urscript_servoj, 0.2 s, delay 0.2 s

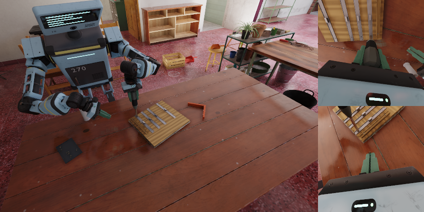R joints 80 21 -63 99 -115 62 -12, 517 53 105, 18 67 -72, 97 -26 0, 2. L joints 90 38 -49 102 72 -116 53, 512 230 182, 0 -1 -100, 1 -100 1, 34. Torso joints 403. Base. Camera 1260 88 766, -70 29 -66, 40 91 -3
servoj([1.3950, 0.3695, -1.0934, 1.7215, -2.0071, 1.0806, -0.2038]) # right
rq_move(251) # right
servoj([1.5641, 0.6587, -0.8590, 1.7863, 1.2618, -2.0166, 0.9282]) # left
rq_move(177) # left
set_torso([0.403])
set_base([0.000, 0.000, 0.0000])

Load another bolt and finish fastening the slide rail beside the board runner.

servoj([1.3881, 0.3683, -1.0880, 1.7220, -2.0106, 1.0836, -0.2066]) # right
rq_move(254) # right
servoj([1.6763, 0.6881, -0.9181, 1.7667, 1.3879, -1.9894, 0.9334]) # left
rq_move(255) # left
